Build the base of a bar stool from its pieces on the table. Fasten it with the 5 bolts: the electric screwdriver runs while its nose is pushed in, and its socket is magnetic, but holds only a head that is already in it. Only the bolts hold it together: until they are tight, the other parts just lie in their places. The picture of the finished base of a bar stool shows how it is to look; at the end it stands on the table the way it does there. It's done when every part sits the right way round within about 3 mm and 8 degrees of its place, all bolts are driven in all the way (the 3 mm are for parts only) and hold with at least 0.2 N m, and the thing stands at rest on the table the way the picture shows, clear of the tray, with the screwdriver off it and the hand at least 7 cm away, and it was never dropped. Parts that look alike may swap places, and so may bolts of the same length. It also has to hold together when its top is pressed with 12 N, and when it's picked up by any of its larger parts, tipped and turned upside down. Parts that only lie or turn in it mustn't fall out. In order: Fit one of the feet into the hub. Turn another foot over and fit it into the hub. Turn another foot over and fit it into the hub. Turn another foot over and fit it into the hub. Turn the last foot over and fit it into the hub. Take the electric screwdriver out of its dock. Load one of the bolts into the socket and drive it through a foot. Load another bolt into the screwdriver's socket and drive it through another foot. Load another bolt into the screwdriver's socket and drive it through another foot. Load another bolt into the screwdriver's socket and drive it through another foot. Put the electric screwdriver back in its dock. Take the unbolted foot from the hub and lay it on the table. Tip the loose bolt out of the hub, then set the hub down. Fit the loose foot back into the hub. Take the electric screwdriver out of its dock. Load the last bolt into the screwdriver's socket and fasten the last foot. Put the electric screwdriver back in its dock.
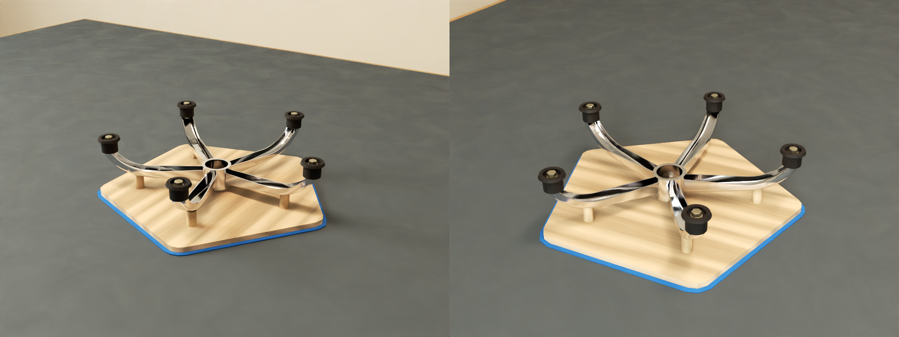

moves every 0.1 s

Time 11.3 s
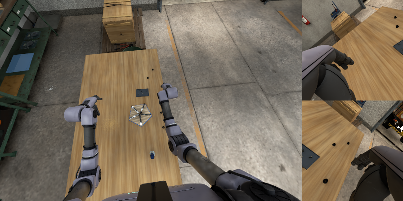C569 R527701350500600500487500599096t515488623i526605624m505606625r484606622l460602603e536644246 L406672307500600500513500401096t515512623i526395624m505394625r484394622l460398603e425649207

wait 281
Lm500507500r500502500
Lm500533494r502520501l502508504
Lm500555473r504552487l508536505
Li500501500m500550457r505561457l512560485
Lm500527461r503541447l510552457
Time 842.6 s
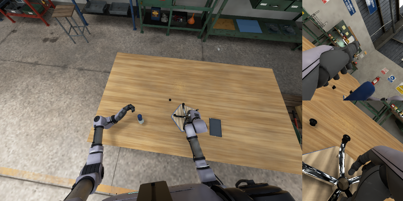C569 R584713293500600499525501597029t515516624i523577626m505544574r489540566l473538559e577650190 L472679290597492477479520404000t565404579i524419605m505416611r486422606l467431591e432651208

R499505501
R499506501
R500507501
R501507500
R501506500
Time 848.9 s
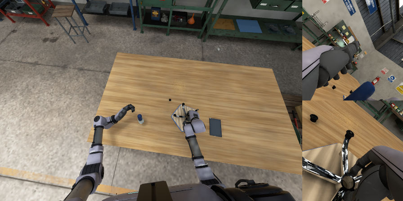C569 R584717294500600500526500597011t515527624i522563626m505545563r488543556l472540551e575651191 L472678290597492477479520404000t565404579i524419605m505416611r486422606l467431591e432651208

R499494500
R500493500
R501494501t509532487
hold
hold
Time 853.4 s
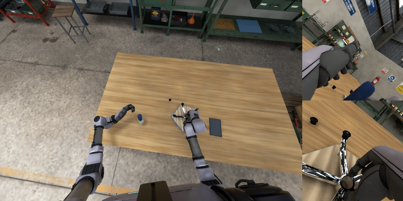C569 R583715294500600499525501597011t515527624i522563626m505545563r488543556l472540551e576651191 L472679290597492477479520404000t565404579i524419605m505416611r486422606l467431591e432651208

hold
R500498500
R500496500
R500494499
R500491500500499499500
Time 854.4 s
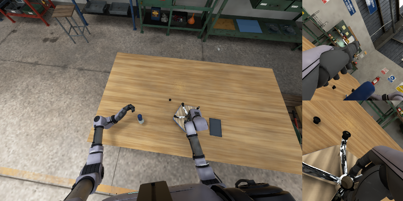C569 R585708293510599493517506598011t515527624i522563626m505545563r488543556l472540551e576651192 L472678290597492477479520404000t565404579i524419605m505416611r486422606l467431591e432651208

R507489499493492491500
R508489499493492491500
R510488500494492491500
R512489499494492491500
R513490498495493491500
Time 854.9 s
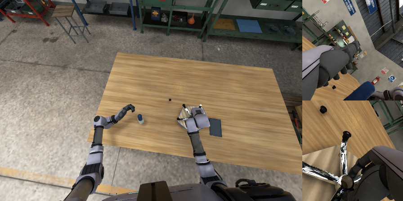C569 R591702292529595484504515599011t516527624i522563626m505545563r488543556l472540551e577651195 L472679290597492477479520404000t565404579i524419605m505416611r486422606l467431591e432651208

R514491498495493491500t506533486
R515491498495492491500
R517491498495492490500
R518491497496493490500
R518491496496493490500
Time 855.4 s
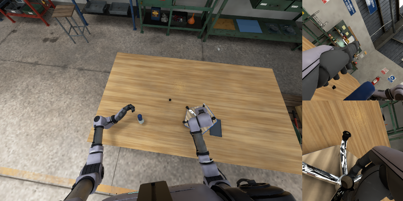C569 R600698291547587482494523597011t516527624i522563626m505545563r488543556l472540551e581651196 L472678290597492477479520404000t565404579i524419605m505416611r486422606l467431591e432651208

R519491495496492490500
R520492495496492489500
R520493495497492489500
R520493495497492490500
R521493494497493490500
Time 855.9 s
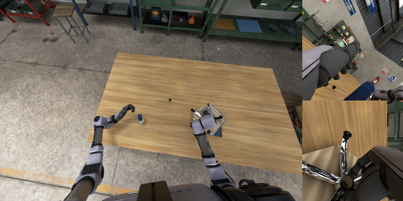C569 R612694288565575485485531594011t516527624i522563626m505545563r488543556l472540551e588648193 L472678290597492477479520404000t565404579i524419605m505416611r486422606l467431591e432651208

R521494493498493489500t505533486
R520496493498492489500
R519496494498492489500
R519496495499492489500
R518496495499492489500
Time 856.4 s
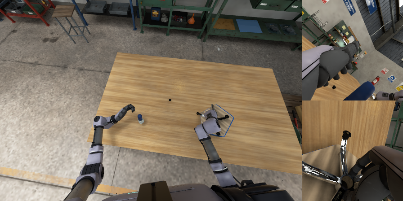C569 R623691285580560494479537590011t515528624i522563626m505545563r488543556l472540551e596644188 L472678290597492477479520404000t565404579i524419605m505416611r486422606l467431591e432651208

R518497495499493489500
R518498496500493489500
R518498496500492490500
R518498496500492489500
R516499496500493490500
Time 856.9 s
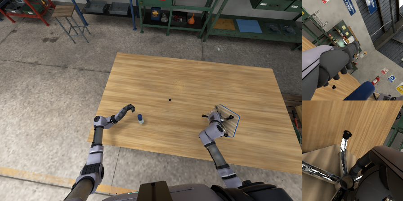C569 R632690283590543505475542587011t515528624i522563626m505545563r488543556l472540551e603639184 L472679290597492477479520404000t565404579i524419605m505416611r486422606l467431591e432651208

R513499497501494491500
R510499497501495492500
R507498498500496494500
R503498499
R502499500500499499500
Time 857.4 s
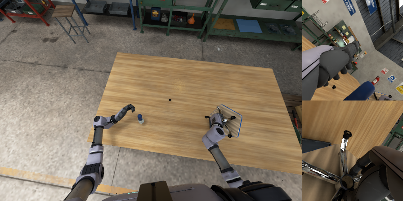C569 R636689282593534512473544586011t516528624i522563626m505545563r488543556l472540551e607636181 L472679290597492477479520404000t565404579i524419605m505416611r486422606l467431591e432651208

hold
R500499500
hold
hold
Rt505532486
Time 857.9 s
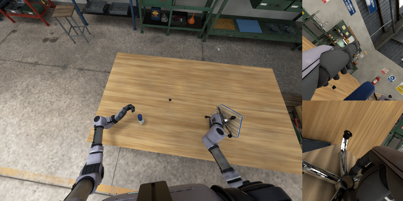C569 R636689282593534512473544586011t516528624i522563626m505545563r488543556l472540551e607636181 L472679290597492477479520404000t565404579i524419605m505416611r486422606l467431591e432651208

hold
hold
hold
hold
hold
hold
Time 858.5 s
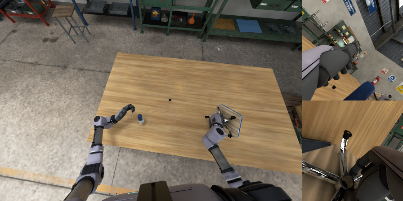C569 R636689282593534512473544586010t515528624i522563626m505545563r488543556l472540551e607636181 L472678290597492477479520404000t565404579i524419605m505416611r486422606l467431591e432651208

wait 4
Ri497467483
hold
hold
hold
Rt504532487
hold
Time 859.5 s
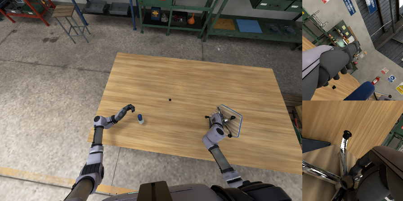C569 R636689282593534512473544586010t515528624i522563626m505545563r488543556l472540551e607636181 L472679290597492477479520404000t565404579i524419605m505416611r486422606l467431591e432651208

hold
Rt506532487
hold
hold
hold
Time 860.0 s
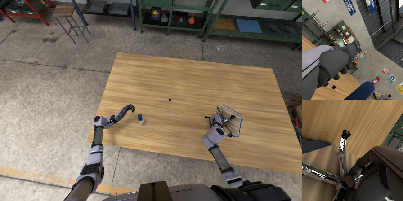C569 R636689282593534512473544586010t514528624i522563626m505545563r488543556l472540551e607636181 L472679290597492477479520404000t565404579i524419605m505416611r486422606l467431591e432651208

hold
hold
hold
hold
hold
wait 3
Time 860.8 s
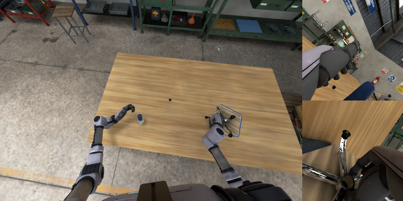C569 R636689282593534512473544586010t514528624i522563626m505545563r488543556l472540551e607636181 L472679290597492477479520404000t565404579i524419605m505416611r486422606l467431591e432651208

R501499500500499499500
R502500500500499498500
R504500499501497495500
R506500498502494492500
R508500496502492489500
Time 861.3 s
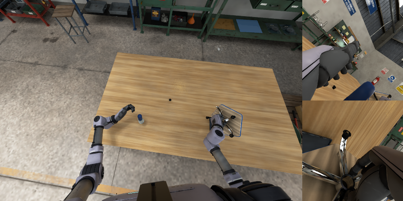C569 R638689282595525519471545585010t514528624i522563626m505545563r488543556l472540551e608635180 L472678290597492477479520404000t565404579i524419605m505416611r486422606l467431591e432651208

R509501496503491487500
R506502497504490486500
R503503498504490486500
R500503498504490487500
R499503500505490487500
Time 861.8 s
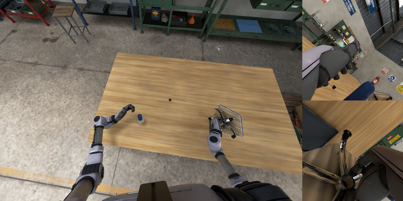C569 R640690281593500536468546583010t515528624i522563626m505545563r488543556l472540551e610632179 L472678290597492477479520404000t565404579i524419605m505416611r486422606l467431591e432651208

R499503499505489487500
R499503499506489486500t506532487
R499502499506491487500
R499500500507492487500
R499500500507494486500
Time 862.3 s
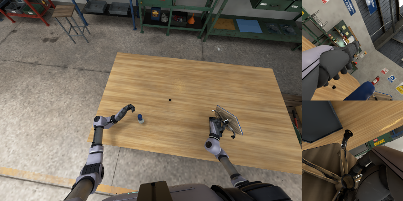C569 R639690281584476549465545582010t515529624i522563626m505545563r488543556l472540551e611633181 L472678290597492477479520404000t565404579i524419605m505416611r486422606l467431591e432651208

R500501500508496486500
R500501500508498487500
R501501501507499489500
R501501501505500492500
R501500501502501495500
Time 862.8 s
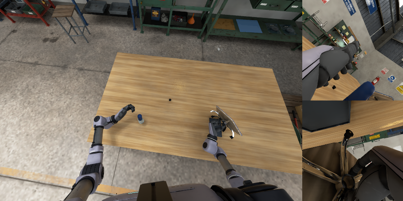C569 R638690281574452547471541587010t515529624i522562626m505545563r488543556l472540551e607638188 L472678290597492477479520404000t565404579i524419605m505416611r486422606l467431591e432651208

R500499500
R500499500500500499500
hold
hold
R501499501
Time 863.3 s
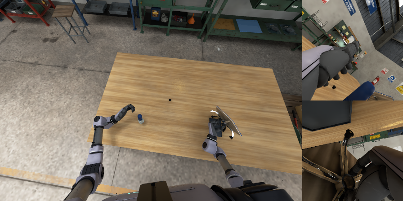C569 R638690281574451547471541587010t515529624i522562626m505545563r488543556l472540551e606639188 L472679290597492477479520404000t565404579i524419605m505416611r486422606l467431591e432651208

hold
hold
hold
hold
hold
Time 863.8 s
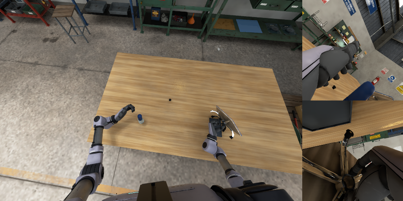C569 R638690281574451547471541587010t515529623i522562626m505545563r488543556l472540551e606639188 L472678290597492477479520404000t565404579i524419605m505416611r486422606l467431591e432651208

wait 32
R501499500501500500500
hold
R501499499502498501500
R501498497504497503500
R501497495506496504500
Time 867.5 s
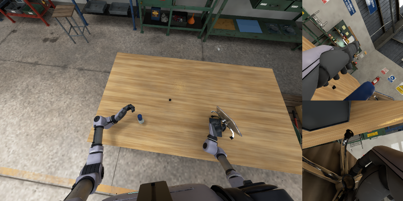C569 R638690280574452547468536587010t515529623i522562626m505545563r488543556l472540551e607638188 L472679290597492477479520404000t565404579i524419605m505416611r486422606l467431591e432651208

R500496495508495504500
R500495497509494505500
R500494499509494506500
R500492499509494506500
R499491499509494505500
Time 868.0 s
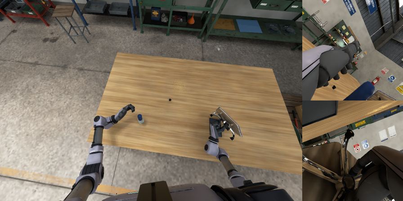C569 R638687278574452547455518588010t515529623i522562626m505545563r488543556l472540551e608638189 L472678290597492477479520404000t565404579i524419605m505416611r486422606l467431591e432651208

R499490498510494505500
R500489498510494505500
R500489499509495505500
R500489499508495504500
R500491499506496503500
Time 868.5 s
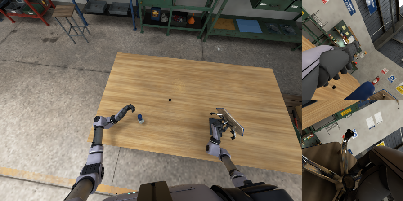C569 R637682278573451547446500584010t515529624i522562626m505545563r488543556l472540551e609637189 L472678290597492477479520404000t565404579i524419605m505416611r486422606l467431591e432651208

R500495500504498502500
R500497501502499501500
hold
hold
hold
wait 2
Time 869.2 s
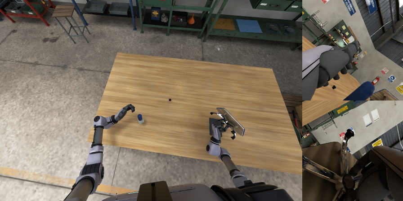C569 R637681278574451547445497583010t515529624i522562626m505545563r488543556l472540551e610637190 L472678290597492477479520404000t565404579i524419605m505416611r486422606l467431591e432651208

hold
hold
hold
hold
hold
hold
R501499500
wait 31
Rt506529488i498469485
Rt505526490i498473487
Rt505523492i498475489
Rt504521493i498477491
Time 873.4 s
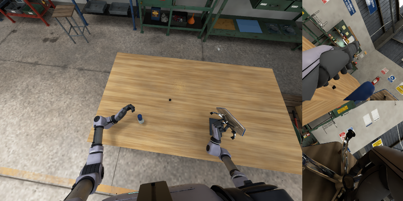C569 R637681278574451547445497583010t516528624i522562626m505545563r488543556l472540551e610637189 L472678290597492477479520404000t565404579i524419605m505416611r486422606l467431591e432651208

Rt503520493i498478491
Rt502518494i498480492
hold
Rt500517495i498482493
Rt500516495
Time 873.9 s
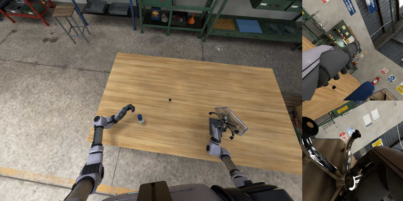C569 R637681278574451547445497583009t517529623i522562626m505545563r488543556l472540551e610637189 L472679290597492477479520404000t565404579i524419605m505416611r486422606l467431591e432651208

hold
Ri499483493
hold
hold
hold
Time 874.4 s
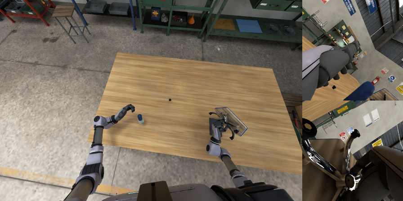C569 R637681278574451547445497583009t516529623i522562625m505545563r488543556l472540551e610637189 L472678290597492477479520404000t565404579i524419605m505416611r486422606l467431591e432651208

Rt501515496
Ri499483494
hold
hold
hold
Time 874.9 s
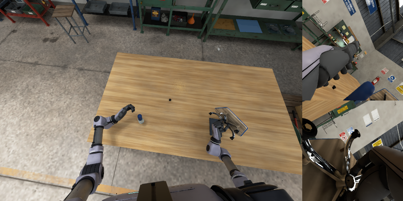C569 R637681278574451547445497583009t516528623i522561625m505545563r488543556l472540551e610637189 L472678290597492477479520404000t565404579i524419605m505416611r486422606l467431591e432651208

hold
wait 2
Rt500516495
Ri499484494
hold
hold
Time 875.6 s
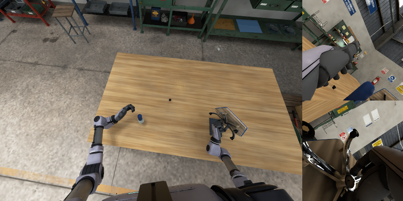C569 R637681278574451547445497583009t515529623i522561625m505545563r488543556l472540551e610637189 L472679290597492477479520404000t565404579i524419605m505416611r486422606l467431591e432651208

hold
hold
hold
hold
hold
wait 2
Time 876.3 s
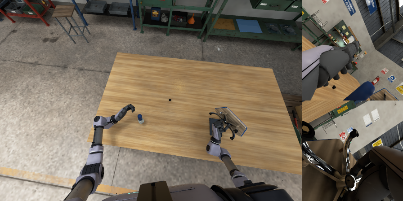C569 R637681278574451547445497583009t515529623i522561625m505545563r488543556l472540551e610637189 L472679290597492477479520404000t565404579i524419605m505416611r486422606l467431591e432651208

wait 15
Rt502520493i498479491
Rt503529488i498471485
Rt503530488i497469484
Rt504531487i497468483
hold
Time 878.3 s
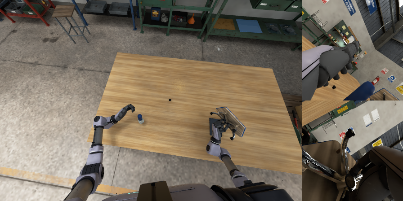C569 R637681278574451547445497583007t512530623i522561625m505545563r488543556l472540551e610637189 L472679290597492477479520404000t565404579i524419605m505416611r486422606l467431591e432651208

hold
hold
hold
Rt507530487
hold
hold
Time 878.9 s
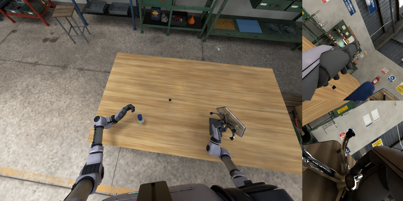C569 R637681278574451547445497583007t513530623i522561625m505545563r488543556l472540551e610637189 L472678290597492477479520404000t565404579i524419605m505416611r486422606l467431591e432651208

Ri497467483
hold
R501499500501500501500
R501499500501499503500t507530488
R502499501501498504500
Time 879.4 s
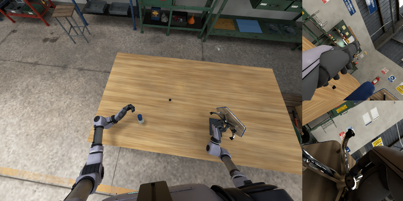C569 R638681277575453547444495583007t514530623i522561626m505545563r488543556l472540551e610637189 L472678290597492477479520404000t565404579i524419605m505416611r486422606l467431591e432651208

R502499501502497506500
R503498500503497507500
R503498500503497508500
R503498500503497508500t506531487
R502499500503497509500
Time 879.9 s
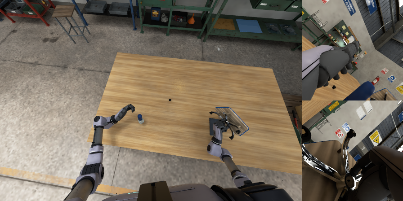C569 R639681278578462549441482579008t514530623i522561626m505545563r488543556l472540551e611636189 L472679290597492477479520404000t565404579i524419605m505416611r486422606l467431591e432651208

R501499500503497509500
R501500499503497508500
R502500499503498508500
R502500500503498508500
R501501500503498508500
